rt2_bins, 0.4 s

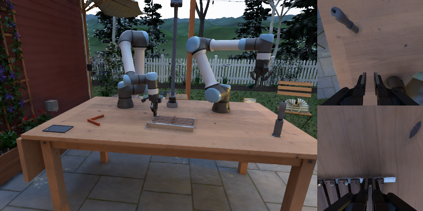R 321 -114 41, -1 9 -100, -99 14 3, 6. L 338 573 290, -1 0 -100, -13 -99 0, 18. Camera 1563 51 470, -95 -11 -28, -12 99 1

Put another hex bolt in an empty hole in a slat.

0 128 127 125 128 128 128 239 128 128 128 128 128 128 202
